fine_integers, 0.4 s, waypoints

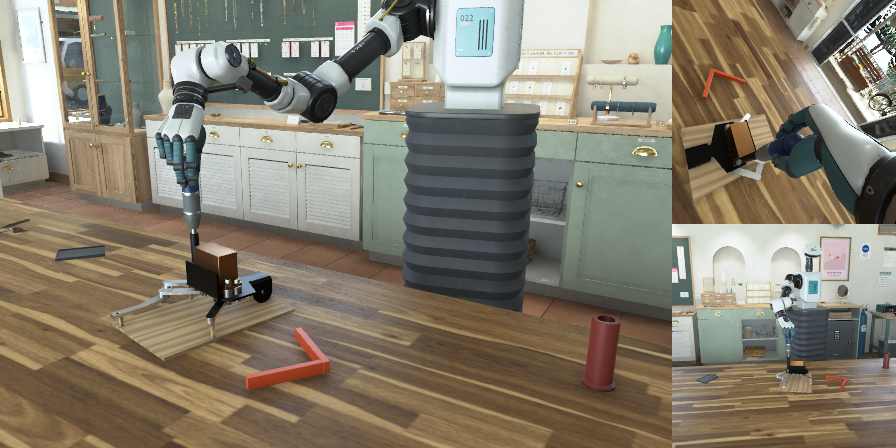R 600 -453 260, 1 -2 -100, 97 26 0, 23, tips 15 27 124, 23 64 125, 7 66 125, -10 43 56, -22 42 50. Base. Camera 1545 139 474, -92 -30 -27, -31 95 0
60020,-45311,26042,19039,24752,-152,2306,1505,2675,12439,2324,6356,12495,682,6606,12517,-986,4254,5556,-2176,4212,5043,0,0,0

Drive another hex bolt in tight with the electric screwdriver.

59899,-45273,25549,19081,24801,-187,656,1958,6111,11001,2128,4804,11910,577,4874,11741,-998,4233,5580,-2138,4213,5036,-1,-1,1
